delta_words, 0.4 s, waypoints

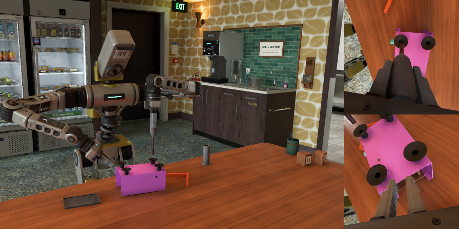R -265 506 1381, 73 66 16, 9 14 -99, 16. L -84 349 1489, -2 100 -1, 22 0 -98, 32. Base. Camera 1411, 0 20 98, 100 -2 0

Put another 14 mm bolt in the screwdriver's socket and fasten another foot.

R left 60 down 35 near 39 tipaway 4 cw 19 tipleft 21 open 3 L right 3 up 35 near 35 tipnear 3 ccw 5 tipleft 6 close 10 B500500500
